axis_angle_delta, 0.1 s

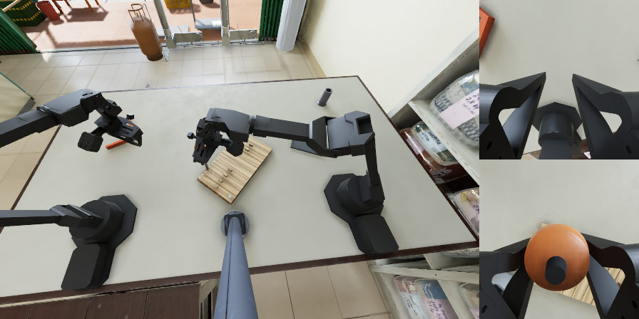R 234 95 141, 10 31 -94, 95 -30 0, 38. L 302 342 150, 1 0 -100, -48 -88 -1, 34. Head -6 60. Camera -94 -7 652, 50 -5 -87, -10 -100 0

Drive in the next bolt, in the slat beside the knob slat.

right position: 0.0 0.0 0.0; rotation: 0.35 0.41 -0.84 0.1; gripper: 3.3
left position: 0.0 0.0 0.0; rotation: 0.08 0.34 -0.94 0.1; gripper: 3.3
